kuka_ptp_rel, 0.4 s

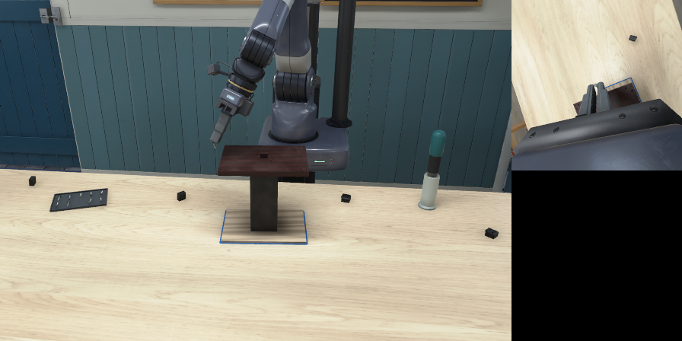R joints 11 19 99 -29 49 102, 471 -166 236, 20 -42 -88, -97 5 -25, 6. Torso joints 466. Base. Camera 1507 50 649, -90 -11 -43, -11 99 -1

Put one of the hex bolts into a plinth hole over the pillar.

PTP_REL {A1 -17.88, A2 2.19, A3 0.08, A4 -13.27, A5 10.26, A6 11.22}
GRIP(0.0)
